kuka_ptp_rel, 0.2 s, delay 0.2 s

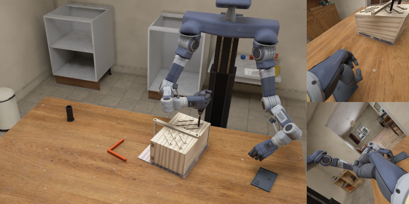R joints 34 31 -46 78 119 -100 7, 352 -34 351, -87 49 3, 49 86 12, 0, tips 35 64 103, 20 38 67, 6 37 67, -9 33 63, -22 31 61. L joints 44 28 -28 67 56 -94 -53, 459 242 87, -30 -30 -91, -71 71 0, 3, tips 18 -34 106, 18 -61 108, 6 -44 74, -10 -40 66, -21 -39 60. Torso joints 652. Base. Camera 1864 80 1230, -81 -23 -53, -28 96 2

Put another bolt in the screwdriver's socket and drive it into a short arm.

R: PTP_REL {A1 0.03, A2 0.08, A3 0.05, A4 -0.29, A5 0.03, A6 -0.20, A7 -0.16}
L: GRIP(3.5)
